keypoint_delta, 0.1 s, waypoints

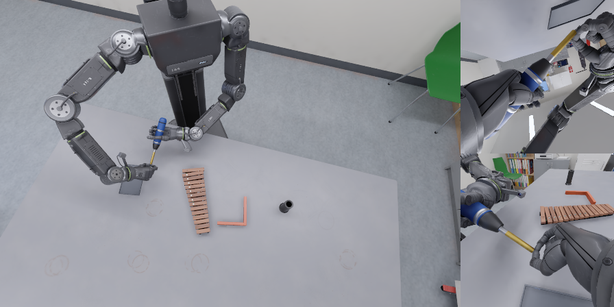R -317 1066 396, 3 77 63, 97 14 -22, 0, tips 15 34 91, 16 45 91, 6 37 55, -8 35 49, -18 34 45. L -301 960 493, -63 -69 -34, 77 -58 -25, 0, tips 19 -48 102, 17 -58 103, 3 -37 104, -10 -42 100, -24 -45 91. Base. Camera 1137, 5 92 40, 100 -5 0

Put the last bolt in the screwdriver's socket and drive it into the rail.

R500500501500500499500500499t501503498i499497499m500500501r500500500l501500501 L499501501506496496505495496t500483491i500508498m501503499r500501500l501501500 B500499501
